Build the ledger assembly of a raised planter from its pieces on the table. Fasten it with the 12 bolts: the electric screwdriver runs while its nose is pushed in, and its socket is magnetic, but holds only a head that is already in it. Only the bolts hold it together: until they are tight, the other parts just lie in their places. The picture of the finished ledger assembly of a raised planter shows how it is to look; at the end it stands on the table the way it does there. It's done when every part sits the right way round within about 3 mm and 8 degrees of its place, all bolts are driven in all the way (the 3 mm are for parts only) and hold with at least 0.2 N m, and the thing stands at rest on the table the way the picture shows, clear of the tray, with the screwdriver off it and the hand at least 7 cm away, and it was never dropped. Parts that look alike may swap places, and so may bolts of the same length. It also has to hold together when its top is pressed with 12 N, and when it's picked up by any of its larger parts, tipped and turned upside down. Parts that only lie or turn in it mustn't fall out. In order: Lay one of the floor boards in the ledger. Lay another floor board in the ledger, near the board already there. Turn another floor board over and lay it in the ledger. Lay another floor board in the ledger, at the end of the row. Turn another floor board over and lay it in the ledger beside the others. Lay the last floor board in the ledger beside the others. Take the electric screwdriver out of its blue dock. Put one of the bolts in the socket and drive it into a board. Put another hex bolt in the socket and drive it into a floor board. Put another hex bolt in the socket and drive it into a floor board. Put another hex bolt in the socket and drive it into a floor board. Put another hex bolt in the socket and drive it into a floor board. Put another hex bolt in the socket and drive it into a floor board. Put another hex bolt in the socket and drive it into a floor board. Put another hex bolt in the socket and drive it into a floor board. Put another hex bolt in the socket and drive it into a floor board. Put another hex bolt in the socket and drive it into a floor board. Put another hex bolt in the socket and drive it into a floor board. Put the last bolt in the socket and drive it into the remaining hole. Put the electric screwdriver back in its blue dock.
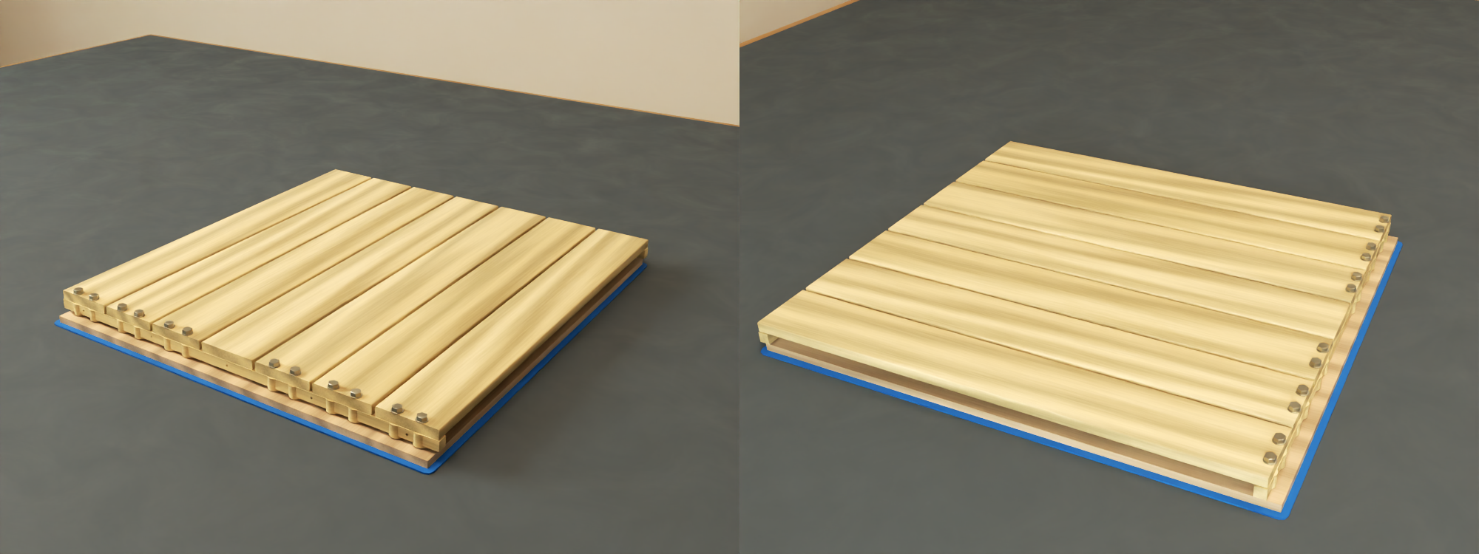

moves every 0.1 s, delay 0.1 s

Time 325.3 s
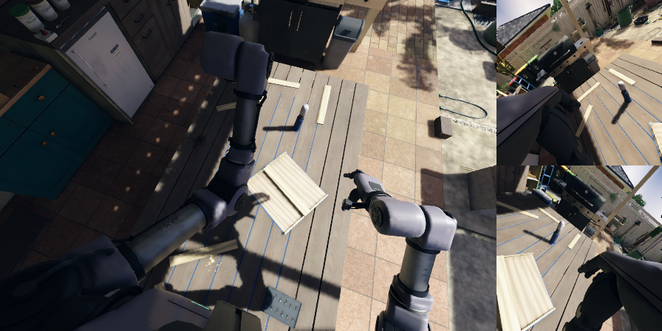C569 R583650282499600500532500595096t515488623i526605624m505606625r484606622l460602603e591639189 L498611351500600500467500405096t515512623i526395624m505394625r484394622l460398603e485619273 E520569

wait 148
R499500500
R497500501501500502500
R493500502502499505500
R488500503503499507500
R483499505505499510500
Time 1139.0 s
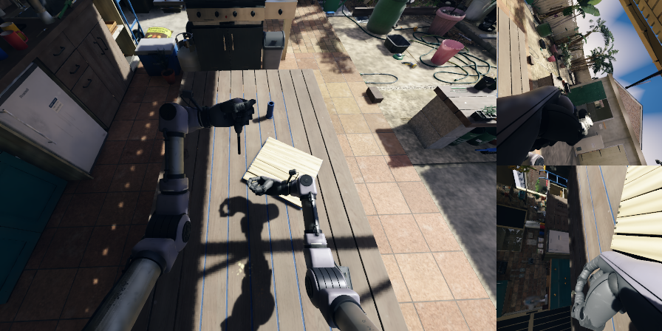C560 R502666318410479461457557570000t516541607i521552608m505544567r488541559l473539553e555648237 L507588342578470446439480424000t536439604i521464570m505465569r489469564l474468558e451623270 E500560

Li500492486m502492489r500487491l499491491
Li500492486m502492489r500487491l499491491
Li500492486m502492489r500487491l499491491
Li500492486m502492489r500487491l499491491
Li500492486m502492489r500487491l499491491
Li500492486m502492489r500487491l499491491
Li500492486m502492489r500487491l499491491
Li500492486m502492489r500487491l499491491
Li500492486m502492489r500487491l499491491
Li500492486m502492489r500487491l499491491
Li500492486m502492489r500487491l499491491
Li500492486m502492489r500487491l499491491
Li500492486m502492489r500487491l499491491
Rt500502500 Li500492486m502492489r500487491l499491491
Li500492486m502492489r500487491l499491491
Li500492486m502492489r500487491l499491491
Li500492486m502492489r500487491l499491491
Li500492486m502492489r500487491l499491491
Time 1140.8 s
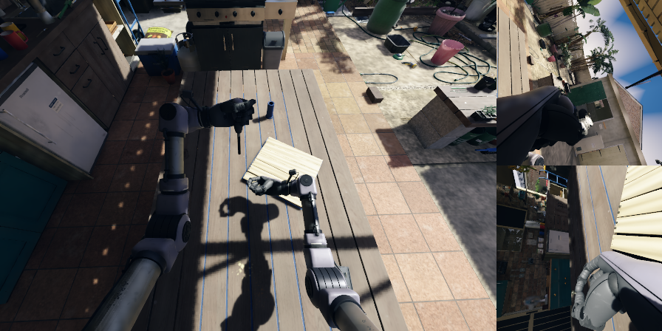C560 R502666318410479461457557570000t516541608i521552609m505544567r488541559l473539553e555648237 L507588342578470446439480424000t536439604i521464570m505465569r489469564l474468558e451623270 E500560

Li500492486m502492489r500487491l499491491
Li500492486m502492489r500487491l499491491
Li500492486m502492489r500487491l499491491
Li500492486m502492489r500487491l499491491
Li500492486m502492489r500487491l499491491
Li500492486m502492489r500487491l499491491
Li500492486m502492489r500487491l499491491
Li500492486m502492489r500487491l499491491
Li500492486m502492489r500487491l499491491
Li500492486m502492489r500487491l499491491
Li500492486m502492489r500487491l499491491
Li500492486m502492489r500487491l499491491
Li500492486m502492489r500487491l499491491
Li500492486m502492489r500487491l499491491
Li500492486m502492489r500487491l499491491
Li500492486m502492489r500487491l499491491
Li500492486m502492489r500487491l499491491
Li500492486m502492489r500487491l499491491
Li500492486m502492489r500487491l499491491
Li500492486m502492489r500487491l499491491
Li500492486m502492489r500487491l499491491
Li500492486m502492489r500487491l499491491
Li500492486m502492489r500487491l499491491
Li500492486m502492489r500487491l499491491
Li500492486m502492489r500487491l499491491
Li500492486m502492489r500487491l499491491
Li500492486m502492489r500487491l499491491
Li500492486m502492489r500487491l499491490
Li500492486m502492489r500487491l499491490
Li500492486m502492489r500487491l499491491
Li500492486m502492489r500487491l499491491
Li500492486m502492489r500487491l499491491
Li500492486m502492489r500487491l499491491
Li500492486m502492489r500487491l499491491
R497497505499500500500 L500506498500503499500i500492486m502492489r500487491l499491491
R493493514497500499500 L500517494500508497500i500492486m502492489r500487491l499491491
R489490521496500498500 L499524492500511496500i500492486m502492489r500487491l499491491
R487488523496499497500 L499527491500513496500i500492486m502492489r500487491l499491491
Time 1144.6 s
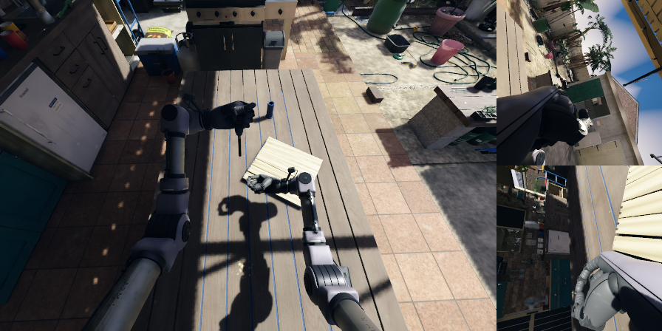C560 R501664321410479461457559568000t516541608i521552609m505544567r488541559l473539553e554647240 L507592341574467441434481427000t536439604i521464570m505465569r489469564l474468558e450622270 E500560

R489487519496499498500 L500529490500514495500i500492486m502492489r500487491l499491491
R494487513 L500526491501513495500i500492486m502492489r500487491l499491491
R498490507499501499500 L500520492501510497500t499497498i500492486m502492489r500487491l499491491
R500495503 L500508496i500492486m502492489r500487491l499491491
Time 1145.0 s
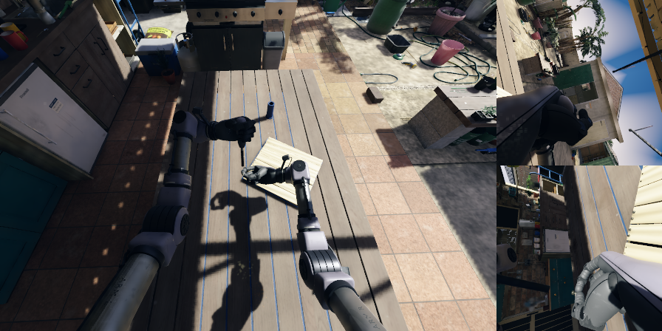C560 R496659328410479461457563565000t516541608i521552609m505544567r488541559l473539553e551642249 L506604336558462428420487442000t536439604i521464570m505465569r489469564l474468558e450617274 E500560

Li500492486m502492489r500487491l499491491
R500500500 Li500492486m502492489r500487491l499491491
Li500492486m502492489r500487491l499491491
Li500492486m502492489r500487491l499491491
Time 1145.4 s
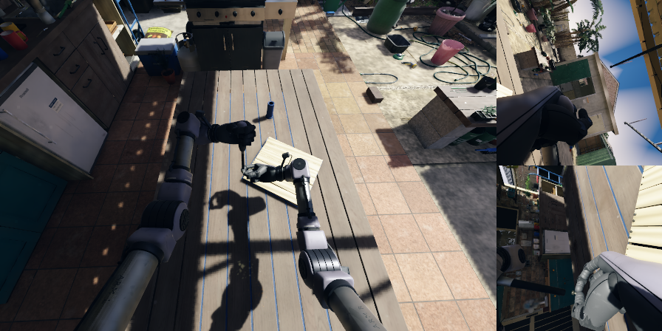C560 R496658329410480462458564565000t516541608i521552609m505544567r488541559l473539553e550641249 L506606335555462426418488445000t535438603i521464570m505465569r489469564l474468558e451615275 E500560

Li500492486m502492489r500487491l499491491
Li500492486m502492489r500487491l499491491
Li500492486m502492489r500487491l499491491
Li500492486m502492489r500487491l499491491
Li500492486m502492489r500487491l499491491
Li500492486m502492489r500487491l499491491
Li500492486m502492489r500487491l499491491
Li500492486m502492489r500487491l499491491
Li500492486m502492489r500487491l499491491
Li500492486m502492489r500487491l499491491
Li500492486m502492489r500487491l499491491
Li500492486m502492489r500487491l499491491
Rt501502499 Li500492486m502492489r500487491l499491491
Li500492486m502492489r500487491l499491491
Li500492486m502492489r500487491l499491491
Li500492486m502492489r500487491l499491491
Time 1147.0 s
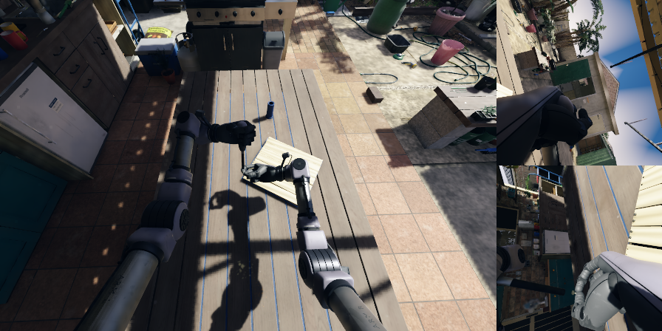C560 R496658329410480462458564565000t516541607i521552608m505544567r488541559l473539553e550641249 L506606335555462426418488445000t535438603i521464570m505465569r489469564l474468558e451615275 E500560

Li500492486m502492489r500487491l499491491
Li500492486m502492489r500487491l499491491
Li500492486m502492489r500487491l499491491
Li500492486m502492489r500487491l499491491
Li500492486m502492489r500487491l499491491
Li500492486m502492489r500487491l499491491
Li500492486m502492489r500487491l499491491
Li500492486m502492489r500487491l499491491
Li500492486m502492489r500487491l499491491
Li500492486m502492489r500487491l499491491
Li500492486m502492489r500487491l499491491
Li500492486m502492489r500487491l499491491
Li500492486m502492489r500487491l499491491
Li500492486m502492489r500487492l499491491
Li500492486m502492489r500487492l499491491
Li500492486m502492489r500487491l499491491
Li500492486m502492489r500487491l499491491
Li500492486m502492489r500487491l499491490
Li500492486m502492489r500487491l499491490
Li500492486m502492489r500487491l499491491
Rt501502500 Li500492486m502492489r500487491l499491491
Li500492486m502492489r500487491l499491491
Li500492486m502492489r500487491l499491491
Li500492486m502492489r500487491l499491491
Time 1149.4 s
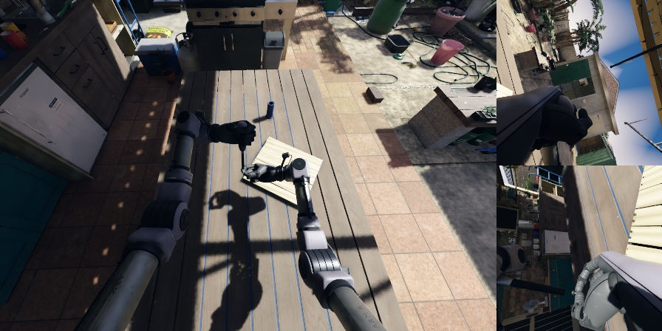C560 R496658329410480462458564565000t516541608i521552609m505544567r488541559l473539553e550641249 L506606335555462426418488445000t535438603i521464570m505465569r489469564l474468558e451615275 E500560

Li500492486m502492489r500487491l499491491
Li500492486m502492489r500487491l499491491
Li500492486m502492489r500487491l499491491
Li500492486m502492489r500487491l499491491
Li500492486m502492489r500487491l499491491
Li500492486m502492489r500487491l499491491
Li500492486m502492489r500487491l499491491
R500497501 Li500492486m502492489r500487491l499491491
R500494501 Li500492486m502492489r500487491l499491491
R500493501 Li500492486m502492489r500487491l499491491
R500493501 Li500492486m502492489r500487491l499491491
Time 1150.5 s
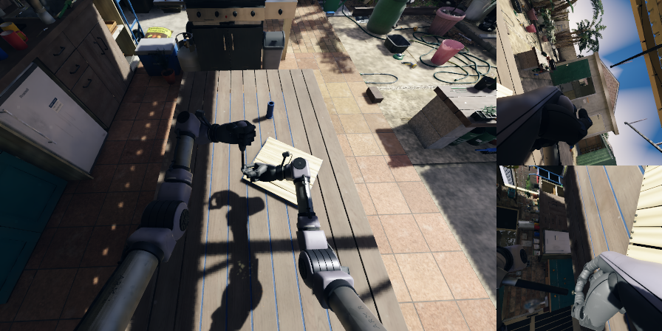C560 R496656330410480462459564565000t516541608i521552609m505544567r488541559l473539553e550641249 L506606335555462426418488445000t535438603i521464570m505465569r489469564l474468558e451615275 E500560

R500495500 L500500500i500492486m502492489r500487491l499491491
R500498500 Li500492486m502492489r500487491l499491491
Li500492486m502492489r500487491l499491491
Li500492486m502492489r500487491l499491491
Li500492486m502492489r500487491l499491491
Li500492486m502492489r500487491l499491491
Li500492486m502492489r500487491l499491491
Li500492486m502492489r500487491l499491491
Li500492486m502492489r500487491l499491491
Li500492486m502492489r500487491l499491491
Li500492486m502492489r500487491l499491491
Li500492486m502492489r500487491l499491491
R501500501 Li500492486m502492489r500487491l499491491
Li500492486m502492489r500487491l499491491
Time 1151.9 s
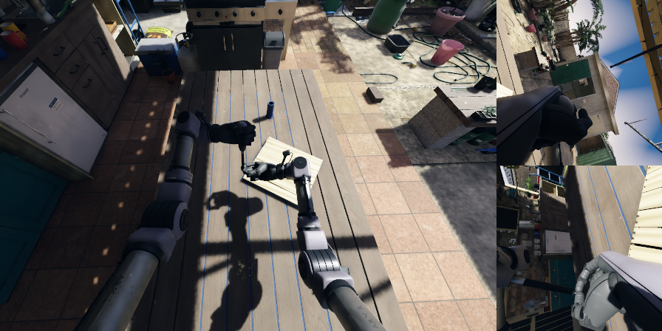C560 R496654330410480462458564565000t516541608i521552609m505544567r488541559l473539553e550642249 L506606335555462426418488445000t535438603i521464570m505465569r489469564l474468558e451615275 E500560

R501500501 Li500492486m502492489r500487491l499491491
Li500492486m502492489r500487491l499491490
Li500492486m502492489r500487491l499491490
Li500492486m502492489r500487491l499491491
Li500492486m502492489r500487491l499491491
Li500492486m502492489r500487491l499491491
Li500492486m502492489r500487491l499491491
Li500492486m502492489r500487491l499491491
Li500492486m502492489r500487491l499491491
Li500492486m502492489r500487491l499491491
Li500492486m502492489r500487491l499491491
Li500492486m502492489r500487491l499491491
R499501500 Li500492486m502492489r500487491l499491491
Li500492486m502492489r500487491l499491491
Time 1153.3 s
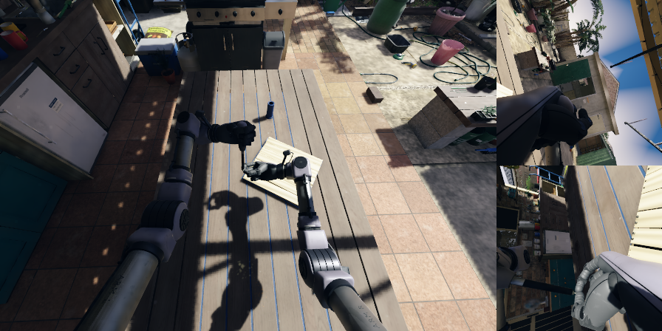C560 R497655330410480462458564565000t516541608i521552609m505544567r488541559l473539553e551641249 L506606335555462426418488445000t535438603i521464570m505465569r489469564l474468558e451615275 E500560

Li500492486m502492489r500487491l499491491
Li500492486m502492489r500487491l499491491
Li500492486m502492489r500487491l499491491
Li500492486m502492489r500487491l499491491
Li500492486m502492489r500487491l499491491
Li500492486m502492489r500487491l499491491
Li500492486m502492489r500487491l499491491
Li500492486m502492489r500487491l499491491
Li500492486m502492489r500487491l499491491
Li500492486m502492489r500487491l499491491
Li500492486m502492489r500487491l499491491
Li500492486m502492489r500487491l499491491
R500498501t500502499 Li500492486m502492489r500487491l499491491
R500496501 Li500492486m502492489r500487491l499491491
R500497501 Li500492486m502492489r500487491l499491491
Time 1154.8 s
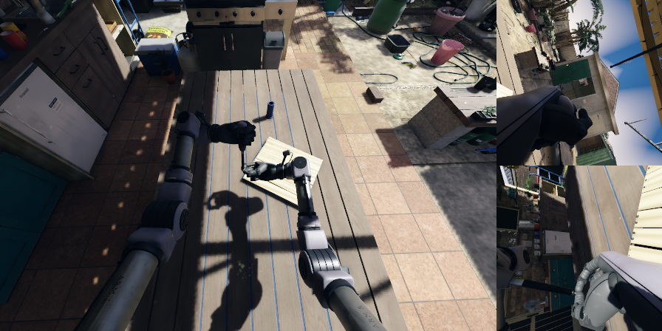C560 R496655330410480462458564565000t516541608i521552609m505544567r488541559l473539553e550641249 L506606335555462426418488445000t535438603i521464570m505465569r489469564l474468558e451615275 E500560

Li500492486m502492489r500487491l499491491
Li500492486m502492489r500487491l499491491
Li500492486m502492489r500487491l499491491
Li500492486m502492489r500487491l499491491
Li500492486m502492489r500487491l499491491
Li500492486m502492489r500487491l499491491
Li500492486m502492489r500487491l499491491
Li500492486m502492489r500487491l499491491
Li500492486m502492489r500487491l499491491
Li500492486m502492489r500487491l499491491
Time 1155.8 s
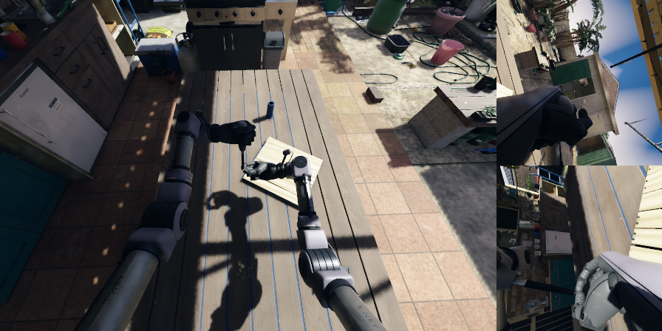C560 R496654330410480462458564565000t516541607i521552609m505544567r488541559l473539553e550641249 L506606335555462426418487445000t535438603i521464570m505465569r489469564l474468558e451615275 E500560

Rt502502500 Li500492486m502492489r500487491l499491491
Li500492486m502492489r500487491l499491491
Li500492486m502492489r500487491l499491491
Li500492486m502492489r500487491l499491491
Li500492486m502492489r500487491l499491491
Li500492486m502492489r500487491l499491491
Li500492486m502492489r500487491l499491490
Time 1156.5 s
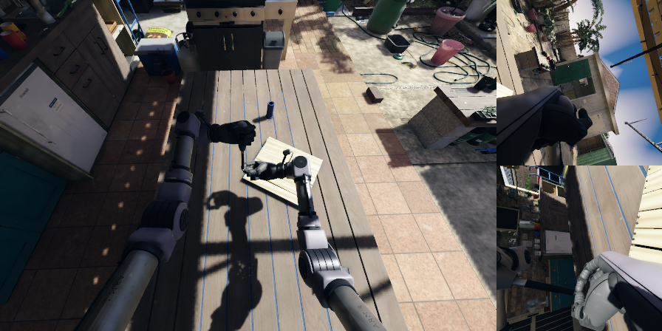C560 R496654330410480462458564565000t516541608i521553609m505544567r488541559l473539553e550641249 L506606335555462426418487445000t535438603i521464570m505465569r489469564l474468558e451615275 E500560

Li500492486m502492489r500487491l499491490
Li500492486m502492489r500487491l499491491
Li500492486m502492489r500487491l499491491
Li500492486m502492489r500487491l499491491
Li500492486m502492489r500487491l499491491
Li500492486m502492489r500487491l499491491
Li500492486m502492489r500487491l499491491
Li500492486m502492489r500487491l499491491
Li500492486m502492489r500487491l499491491
Li500492486m502492489r500487491l499491491
Li500492486m502492489r500487491l499491491
Li500492486m502492489r500487491l499491491
Rt500502499 Li500492486m502492489r500487491l499491491
Li500492486m502492489r500487491l499491491
Li500492486m502492489r500487491l499491491
Li500492486m502492489r500487491l499491491
R500499500 Li500492486m502492489r500487491l499491491
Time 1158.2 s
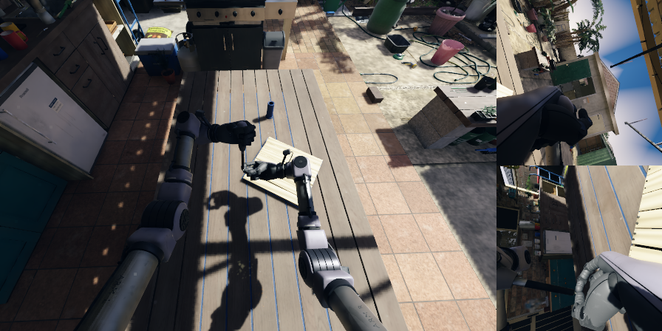C560 R496654330410480462458564565000t516541608i521553609m505544567r488541559l473539553e550641249 L506606335555462426418487445000t535438603i521464570m505465569r489469564l474468558e451615275 E500560

Li500492486m502492489r500487491l499491491
Li500492486m502492489r500487491l499491491
Li500492486m502492489r500487491l499491491
Li500492486m502492489r500487492l499491491
Li500492486m502492489r500487492l499491491
Li500492486m502492489r500487491l499491491
Li500492486m502492489r500487491l499491490
Li500492486m502492489r500487491l499491490
Rt501502499 Li500492486m502492489r500487491l499491490
Li500492486m502492489r500487491l499491491
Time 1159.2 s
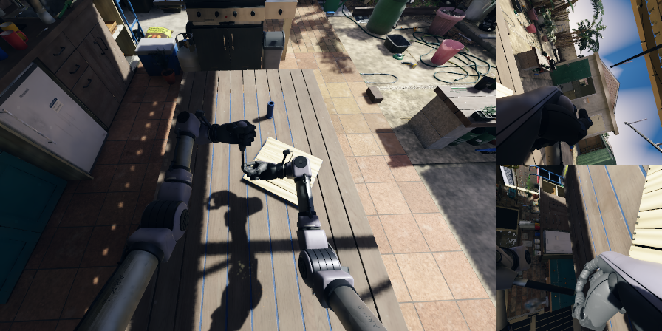C560 R496654330410480462458564565000t516541607i521553609m505544567r488541559l473539553e550641249 L506606335555461426418487445000t535438603i521464570m505465569r489469564l474468558e451615275 E500560

Li500492486m502492489r500487491l499491491
Li500492486m502492489r500487491l499491491
Li500492486m502492489r500487491l499491491
Li500492486m502492489r500487491l499491491
Li500492486m502492489r500487491l499491491
Li500492486m502492489r500487491l499491491
Li500492486m502492489r500487491l499491491
Li500492486m502492489r500487491l499491491
Li500492486m502492489r500487491l499491491
Li500492486m502492489r500487491l499491490
Li500492486m502492489r500487491l499491490
Li500492486m502492489r500487491l499491491
Li500492486m502492489r500487491l499491491
Li500492486m502492489r500487491l499491491
Li500492486m502492489r500487491l499491491
Li500492486m502492489r500487491l499491491
Li500492486m502492489r500487491l499491491
Li500492486m502492489r500487491l499491491
Rt502502500 Li500492486m502492489r500487491l499491491
Li500492486m502492489r500487491l499491491
Li500492486m502492489r500487491l499491491
Rt501502499 Li500492486m502492489r500487491l499491491
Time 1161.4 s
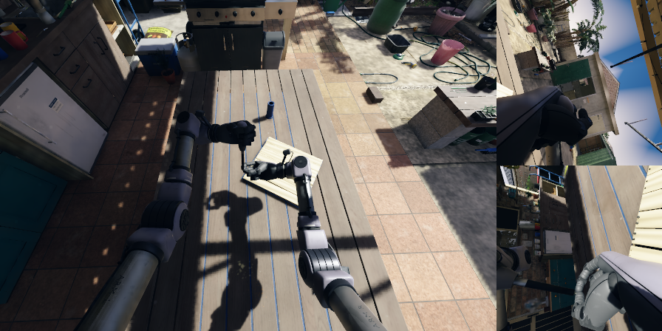C560 R496654330410480462458564565000t517541608i521553609m505544567r488541559l473539553e550641249 L506606335555462426418487445000t535438603i521464570m505465569r489469564l474468558e451615275 E500560

Li500492486m502492489r500487491l499491491
R500502500 Li500492486m502492489r500487491l499491491
R500504500 Li500492486m502492489r500487491l499491490
R501503500 Li500492486m502492489r500487491l499491490
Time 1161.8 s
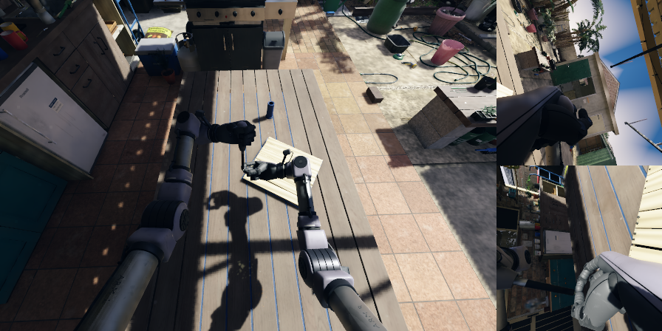C560 R496654330410480462458564565000t517541608i521553609m505544567r488541559l473539553e550641249 L506606335555462426418487445000t535438603i521464570m505465569r489469564l474468558e451615275 E500560

Li500492486m502492489r500487491l499491491
R501500500 Li500492486m502492489r500487491l499491491
Li500492486m502492489r500487491l499491491
Li500492486m502492489r500487491l499491491
Li500492486m502492489r500487491l499491491
Li500492486m502492489r500487491l499491491
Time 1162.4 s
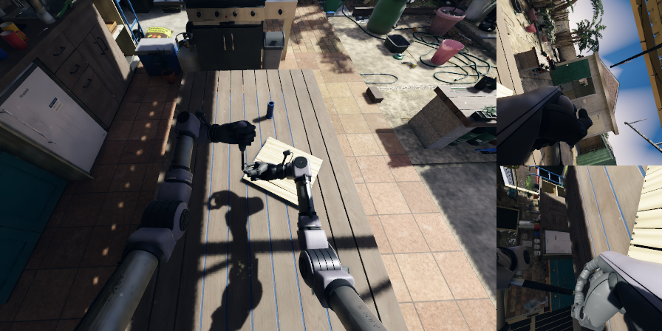C560 R497655330410480462458564565000t517541608i521553609m505544567r488541559l473539553e551641249 L506606335555462426418488445000t535438603i521464570m505465569r489469564l474468558e451615275 E500560

Li500492486m502492489r500487491l499491491
Li500492486m502492489r500487491l499491491
Li500492486m502492489r500487491l499491491
Li500492486m502492489r500487491l499491491
Li500492486m502492489r500487491l499491491
Li500492486m502492489r500487491l499491491
Li500492486m502492489r500487491l499491491
Li500492486m502492489r500487491l499491491
Li500492486m502492489r500487491l499491491
R500499500 Li500492486m502492489r500487491l499491491
R500498500 Li500492486m502492489r500487491l499491491
Li500492486m502492489r500487491l499491491
Li500492486m502492489r500487491l499491491
Rt500502499 Li500492486m502492489r500487491l499491491
Li500492486m502492489r500487491l499491491
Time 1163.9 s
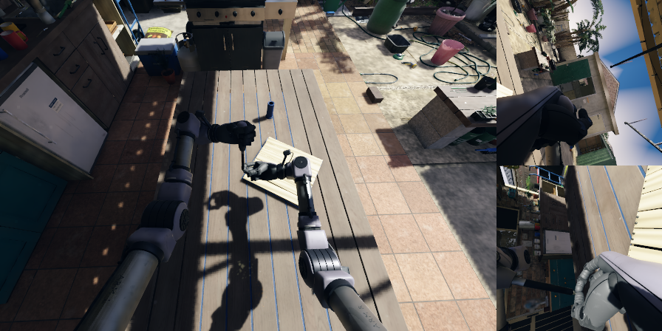C560 R497654330410480462458564565000t517541608i521553609m505544567r488541559l473539553e551641249 L506606335555462426418488445000t535438603i521464570m505465569r489469564l474468558e451615275 E500560

Li500492486m502492489r500487491l499491491
Li500492486m502492489r500487491l500491491
Li500492486m502492489r500487491l500491491
Li500492486m502492489r500487491l500491491
Li500492486m502492489r500487491l500491491
Li500492486m502492489r500487491l500491491
Li500492486m502492489r500487491l500491491
Li500492486m502492489r500487491l500491491
R500499501 Li500492486m502492489r500487491l500491491
R500497502 Li500492486m502492489r500487491l500491491
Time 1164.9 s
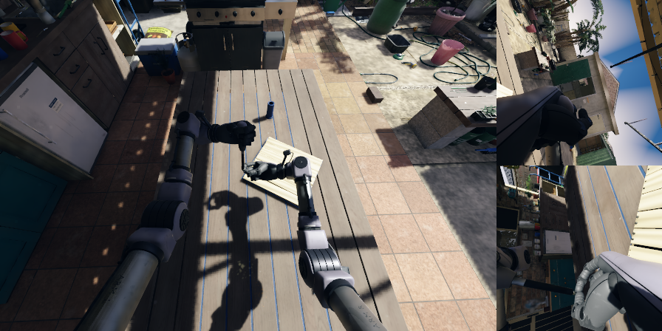C560 R497654330410480462458564565000t516540608i521552608m505544567r488541559l473539553e551641249 L506606335555462426418488445000t535438603i521464570m505465569r489469564l474468558e451615275 E500560

R500497502 Li500492486m502492489r500487491l500491491
Li500492486m502492489r500487491l500491491
Li500492486m502492489r500487491l500491491
Li500492486m502492489r500487491l500491491
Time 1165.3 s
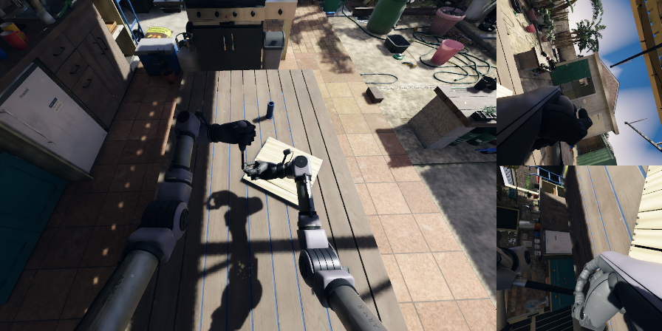C560 R497654330410480462458564565000t516541607i521552609m505544567r488541559l473539553e551641249 L506606335555462426418488445000t535438603i521464570m505465569r489469564l474468558e451615275 E500560

Li500492486m502492489r500487491l500491490
Li500492486m502492489r500487491l500491490
Li500492486m502492489r500487491l500491491
Li500492486m502492489r500487491l499491491
Li500492486m502492489r500487491l499491491
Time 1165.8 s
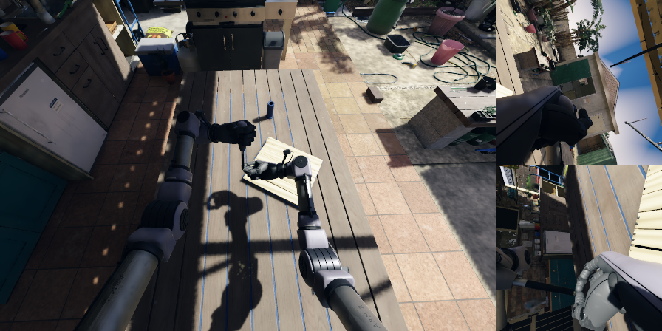C560 R497654330410480462458564565000t516541607i521552609m505544567r488541559l473539553e551641249 L506606335555462426418488445000t535438603i521464570m505465569r489469564l474468558e451615276 E500560

Li500492486m502492489r500487491l500491491
Li500492486m502492489r500487491l500491491
Li500492486m502492489r500487491l500491491
Li500492486m502492489r500487491l500491491
Li500492486m502492489r500487491l500491491
Li500492486m502492489r500487491l500491491
Li500492486m502492489r500487491l500491491
Li500492486m502492489r500487491l500491491
Li500492486m502492489r500487491l500491491
Li500492486m502492489r500487491l500491491
Li500492486m502492489r500487491l500491491
Li500492486m502492489r500487491l500491491
Li500492486m502492489r500487491l500491491
Li500492486m502492489r500487491l500491490
Li500492486m502492489r500487491l500491490
Rt501502500 Li500492486m502492489r500487491l500491491
Li500492486m502492489r500487491l500491491
Li500492486m502492489r500487491l500491491
Li500492486m502492489r500487491l500491491
Li500492486m502492489r500487491l500491491
Li500492486m502492489r500487491l500491491
Li500492486m502492489r500487491l500491491
Li500492486m502492489r500487491l500491491
Li500492486m502492489r500487492l500491491
R500500500 Li500492486m502492489r500487492l500491491
R500503499 Li500492486m502492489r500487491l500491491
R500506497 Li500492486m502492489r500487491l500491491
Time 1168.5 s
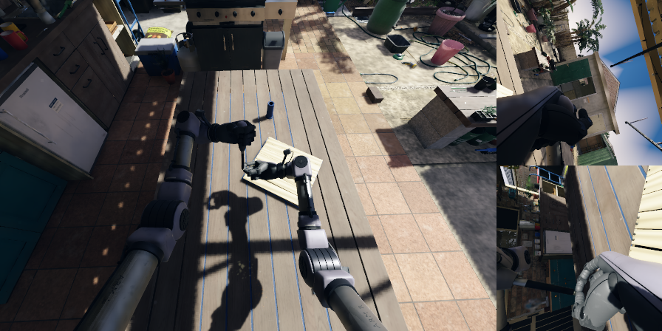C560 R497654330410480462458564565000t516541608i521553609m505544567r488541559l473539553e551641249 L506606335555462426418488445000t535438603i521464570m505465569r489469564l474468558e451615276 E500560

R500508496 Li500492486m502492489r500487491l500491491
R500507497 Li500492486m502492489r500487491l500491491
Li500492486m502492489r500487491l500491490
R500501500 Li500492486m502492489r500487491l500491490
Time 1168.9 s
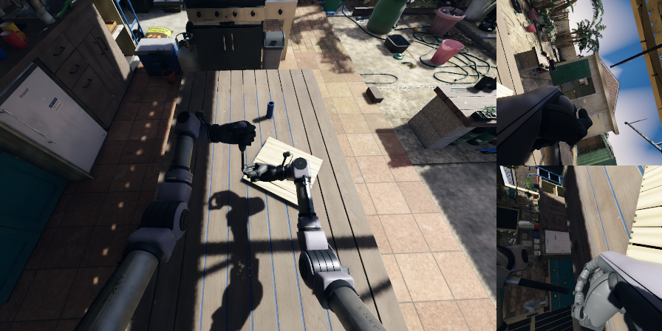C560 R497656329410480462458564565000t516541608i521553609m505544567r488541559l473539553e551642248 L506606335555462426418487445000t535438603i521464570m505465569r489469564l474468558e451615275 E500560

R500501500 Li500492486m502492489r500487491l500491491
Li500492486m502492489r500487491l500491491
Li500492486m502492489r500487491l500491491
Li500492486m502492489r500487491l500491491
Li500492486m502492489r500487491l500491491
Li500492486m502492489r500487491l500491491
Li500492486m502492489r500487491l500491491
Li500492486m502492489r500487491l500491491
Li500492486m502492489r500487491l500491491
Li500492486m502492489r500487491l500491491
Li500492486m502492489r500487491l500491491
Li500492486m502492489r500487491l500491491
Li500492486m502492489r500487491l500491491
Li500492486m502492489r500487491l500491491
Li500492486m502492489r500487491l500491491
Li500492486m502492489r500487491l500491491
Li500492486m502492489r500487491l500491491
Rt501502499 Li500492486m502492489r500487491l500491491
Li500492486m502492489r500487491l500491491
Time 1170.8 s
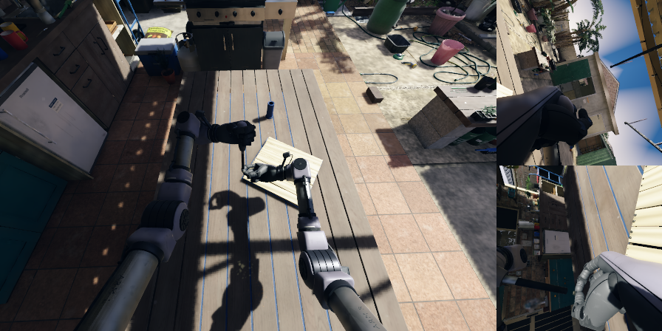C560 R497657329410480462458564565000t516541608i521553609m505544567r488541559l473539553e551642248 L506606335555462426418488445000t535438603i521464570m505465569r489469564l474468558e451615275 E500560

Li500492486m502492489r500487491l500491491
Li500492486m502492489r500487491l500491491
Li500492486m502492489r500487491l500491491
Li500492486m502492489r500487491l500491491
Li500492486m502492489r500487491l500491491
Li500492486m502492489r500487491l500491491
Li500492486m502492489r500487491l500491491
Li500492486m502492489r500487491l500491491
Li500492486m502492489r500487491l500491491
Li500492486m502492489r500487491l500491491
Li500492486m502492489r500487491l500491491
Li500492486m502492489r500487491l500491491
Li500492486m502492489r500487491l500491491
Li500492486m502492489r500487491l500491491
Li500492486m502492489r500487491l500491491
Li500492486m502492489r500487491l500491491
Li500492486m502492489r500487491l500491491
Li500492486m502492489r500487491l500491491
Li500492486m502492489r500487491l500491491
Li500492487m502492489r500487491l500491491
Li500492487m502492489r500487491l500491491
Li500492486m502492489r500487491l500491491
Li500492486m502492489r500487491l500491491
Li500492486m502492489r500487491l500491491
Li500492486m502492489r500487491l500491491
Li500492486m502492489r500487491l500491491
Li500492486m502492489r500487491l500491491
Li500492486m502492489r500487491l500491491
Li500492486m502492489r500487491l500491491
R500498501 Li500492486m502492489r500487491l500491491
R499496502 Li500492486m502492489r500487491l500491491
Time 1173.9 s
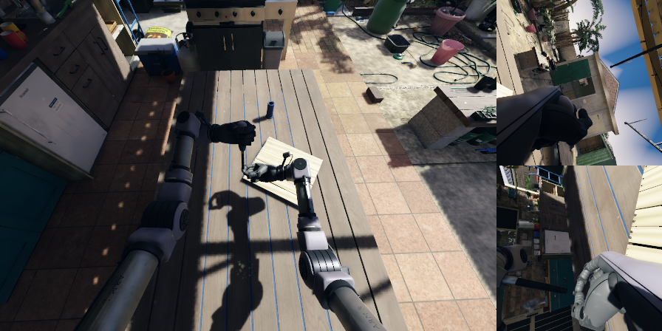C560 R497657329410480462458564565000t516541608i521553609m505544567r488541559l473539553e551642248 L506606335555462426418488445000t535438603i521464570m505465569r489469564l474468558e451615275 E500560

R499495502 Li500492486m502492489r500487491l500491491
R500494503 Li500492486m502492489r500487491l500491491
Li500492486m502492489r500487491l500491491
Li500492486m502492489r500487491l500491491
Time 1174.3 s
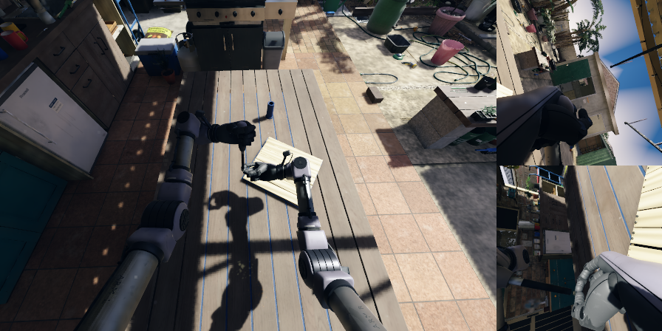C560 R497654330410480462458564565000t516541608i521553609m505544567r488541559l473539553e551641249 L506606335555462426418488445000t535438603i521464570m505465569r489469564l474468558e451615275 E500560

Li500492486m502492489r500487491l500491491
Li500492486m502492489r500487491l500491491
Li500492486m502492489r500487491l500491491
Li500492486m502492489r500487491l500491491
Li500492486m502492489r500487491l500491491
Li500492486m502492489r500487491l500491491
Li500492486m502492489r500487491l500491491
Li500492486m502492489r500487491l500491491
Li500492486m502492489r500487491l500491490
Li500492486m502492489r500487491l500491490
R500499500 Li499492486m502492489r500487491l500491491
R499497501 Li499492486m502492489r500487491l500491491
R498496501 Li499492486m502492489r500487491l500491491
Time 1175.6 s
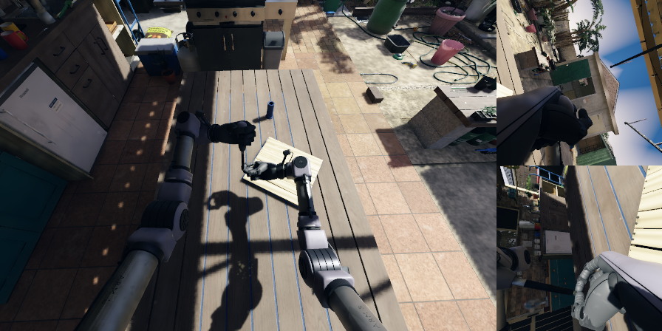C560 R497654330410480462459564565000t516541608i521553609m505544567r488541559l473539553e551641249 L506606335555462426418488445000t535438603i521464570m505465569r489469564l474468558e451615275 E500560

Li499492486m502492489r500487491l500491491
Li499492486m502492489r500487491l500491491
R500499501 Li499492486m502492489r500487491l500491491
Li499492486m502492489r500487491l500491491
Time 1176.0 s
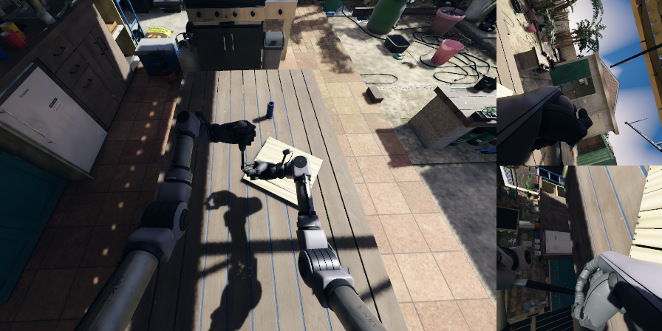C560 R496654330410480462458564565000t516541607i521553609m505544567r488541559l473539553e550641249 L506606335555462426418488445000t535438603i521464570m505465569r489469564l474468558e451615275 E500560

Li499492486m502492489r500487491l500491491
Li499492486m502492489r500487491l500491491
Li499492486m502492489r500487491l500491491
Li499492486m502492489r500487491l500491491
Li499492486m502492489r500487491l500491491
Li499492486m502492489r500487491l500491491
Li499492486m502492489r500487491l500491491
Li499492486m502492489r500487491l500491490
Li499492486m502492489r500487491l500491490
Li499492486m502492489r500487491l500491491
Li499492486m502492489r500487491l500491491
Li499492486m502492489r500487491l500491491
Li499492486m502492489r500487491l500491491
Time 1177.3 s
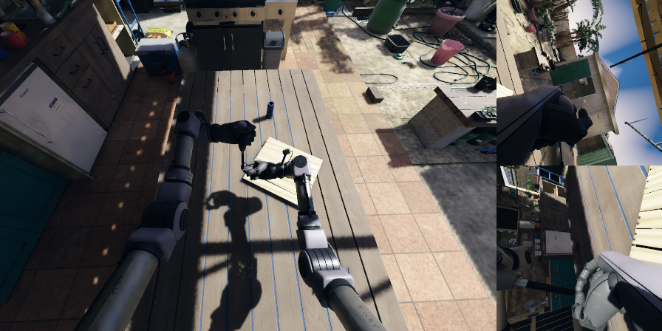C560 R496653330410480462458564565000t516541607i521553609m505544567r488541559l473539553e550641249 L506606335555462426418488445000t535438603i521464570m505465569r489469564l474468558e451615275 E500560

Li499492486m502492489r500487491l500491491
Li499492486m502492489r500487491l500491491
Li499492486m502492489r500487491l500491491
Li499492486m502492489r500487491l500491491
Li499492486m502492489r500487491l500491490
Li499492486m502492489r500487491l500491490
Li499492486m502492489r500487491l500491491
Li499492486m502492489r500487491l500491491
Li499492486m502492489r500487491l500491491
Li499492486m502492489r500487491l500491491
Li499492486m502492489r500487491l500491491
Li499492486m502492489r500487491l500491491
Li499492486m502492489r500487491l500491491
Li499492486m502492489r500487491l500491491
Li499492486m502492489r500487491l500491490
Li499492486m502492489r500487491l500491490
R500500500 Li499492486m502492489r500487491l500491491
R500503498 Li499492486m502492489r500487491l500491491
R500507497 Li499492486m502492489r500487491l500491491
R500509497 Li499492486m502492489r500487491l500491491
R500507498 Li499492486m502492489r500487491l500491491
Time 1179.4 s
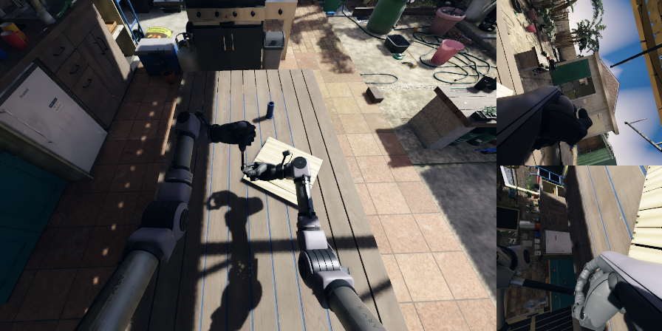C560 R496655330410480462458564565000t516541607i521552609m505544567r488541559l473539553e550641249 L506606335555462426418487445000t535438603i521464570m505465569r489469564l474468558e451615275 E500560

Li499492486m502492489r500487491l500491491
R500502499 Li499492486m502492489r500487491l500491491
Li499492486m502492489r500487491l500491491
R500500500 Li499492486m502492489r500487491l500491491
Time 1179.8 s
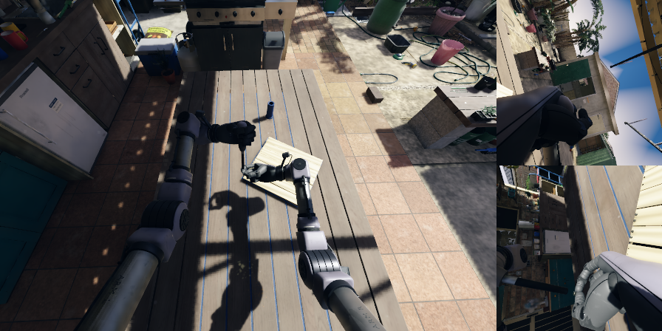C560 R496657329410480462458564565000t516541607i521552609m505544567r488541559l473539553e550642248 L506606335555462426418488445000t535438603i521464570m505465569r489469564l474468558e451615275 E500560

Li499492486m502492489r500487491l500491491
Li499492486m502492489r500487491l500491491
Li499492486m502492489r500487491l500491491
Li499492485m502492489r500487491l500491491
Li499492485m502492489r500487491l500491491
Li499492485m502492489r500487491l500491491
Li499492486m502492489r500487491l500491491
Li499492486m502492489r500487491l500491491
Li499492486m502492489r500487491l500491491
Li499492486m502492489r500487491l500491491
Li499492486m502492489r500487491l500491491
Li499492486m502492489r500487491l500491491
Li499492486m502492489r500487491l500491491
Li499492486m502492489r500487491l500491491
Li499492486m502492489r500487491l500491491
Li499492486m502492489r500487491l500491491
Li499492486m502492489r500487491l500491491
Li499492486m502492489r500487491l500491491
Li499492486m502492489r500487491l500491491
Li499492486m502492489r500487491l500491491
Li499492486m502492489r500487491l500491491
Li499492486m502492489r500487491l500491491
Li499492486m502492489r500487491l500491491
Li499492486m502492489r500487491l500491491
Li499492486m502492489r500487491l500491491
Li499492486m502492489r500487491l500491491
Li499492486m502492489r500487491l500491491
Li499492486m502492489r500487491l500491491
Li499492486m502492489r500487491l500491491
Li499492486m502492489r500487491l500491491
Li499492486m502492489r500487491l500491491
Li499492486m502492489r500487491l500491491
Li499492486m502492489r500487491l500491491
Li499492486m502492489r500487491l500491491
Li499492486m502492489r500487491l500491491
Li499492486m502492489r500487491l500491491
Li499492486m502492489r500487491l500491491
Li499492486m502492489r500487491l500491491
Li499492486m502492489r500487491l500491491
Li499492486m502492489r500487491l500491491
Li499492486m502492489r500487491l500491491
Rt502502499 Li499492486m502492489r500487491l500491491
Li499492486m502492489r500487491l500491491
Ri500496498 Li499492486m502492489r500487491l500491491
Li499492486m502492489r500487491l500491491
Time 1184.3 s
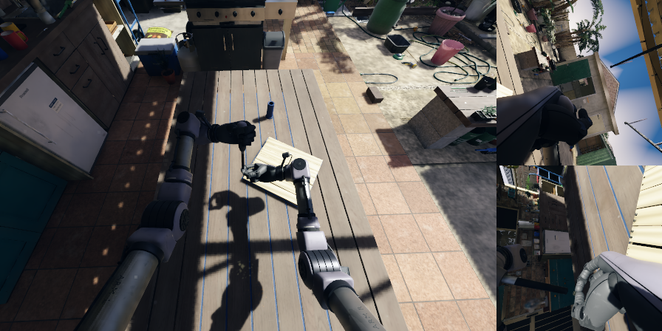C560 R496657329410480462458564565000t517541607i521552608m505544567r488541559l473539553e550642248 L506606335555462426418488445000t535438603i521464570m505465569r489469564l474468558e451615275 E500560

Li499492486m502492489r500487491l500491491
Li499492486m502492489r500487491l500491491
Li499492486m502492489r500487491l500491491
Li499492486m502492489r500487491l500491490
Li499492486m502492489r500487491l500491490
Li499492486m502492489r500487491l500491491
Li499492486m502492489r500487491l500491491
Li499492486m502492489r500487491l500491491
Li499492486m502492489r500487491l500491491
Li499492486m502492489r500487491l500491491
Li499492486m502492489r500487491l500491491
Li499492486m502492489r500487491l500491491
Li499492486m502492489r500487491l500491491
Li499492486m502492489r500487491l500491491
Li499492486m502492489r500487491l500491491
Li499492486m502492489r500487491l500491491
Li499492486m502492489r500487491l500491491
R503503496 L500495502500498501500i499492486m502492489r500487491l500491491
